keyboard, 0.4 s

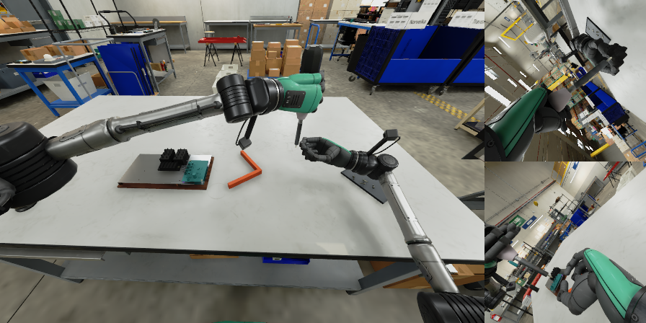R 177 307 368, -96 -5 -29, -29 0 96, 3, tips 18 34 106, 19 60 108, 7 43 74, -10 40 66, -21 39 59. L 156 149 413, 39 6 92, -92 -9 39, 0, tips 16 -62 116, 22 -47 118, 4 -32 116, -10 -37 74, -23 -36 71. Base. Head 2 29. Camera 434, 0 69 73, 100 1 0

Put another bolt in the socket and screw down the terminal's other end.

R> d47 f9 s4 i3 e9 l11 L> a74 f10 w7 q7 j1
